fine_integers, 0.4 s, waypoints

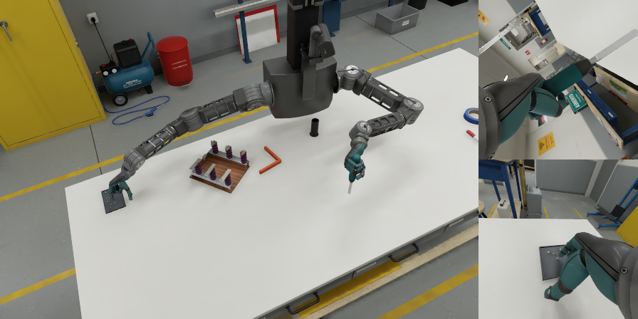R 281 -968 36, 36 -7 -93, -34 -94 -6, 53, tips 15 0 124, 15 93 127, 6 43 74, -10 41 66. L 645 37 262, 99 14 -6, -13 99 5, 0, tips 36 -62 103, 20 -35 71, 5 -34 71, -9 -31 65. Base. Camera 1463 -544 1340, -69 9 -71, 21 97 -8
28067,-96765,3550,30330,-5531,5879,5270,1491,22,12405,1480,9278,12661,614,4306,7448,-978,4051,6584,64541,3713,26226,-741,16331,1416,0,3566,-6231,10307,1972,-3525,7123,506,-3430,7070,-938,-3088,6460,0,0,0

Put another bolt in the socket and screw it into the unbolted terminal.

24236,-98887,3565,29609,-7330,4861,2878,1622,1870,10663,1608,7779,10722,612,4306,7459,-977,4052,6659,64579,3714,26332,-748,16390,1405,0,3426,-6542,10217,2081,-4423,5621,477,-4435,5575,-1062,-4204,5488,17,-1,-7
